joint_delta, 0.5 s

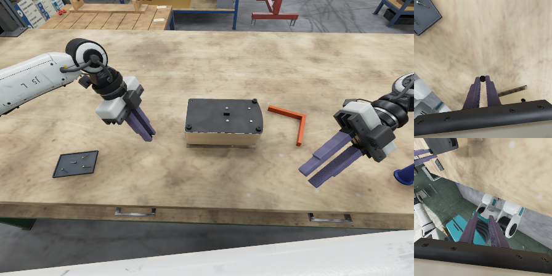R joints 85 78 -106 100 -35 84 24, 292 -252 891, -41 76 -50, -45 -65 -62, 30. L joints 75 37 -81 85 -89 82 -63, 499 141 811, -8 -25 -96, 95 -33 0, 15. Torso joints 316. Base. Head -5 55. Camera 142 -6 1275, 58 -5 -82, -9 -100 0

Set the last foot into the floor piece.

L564374504423455504844495 B500500500
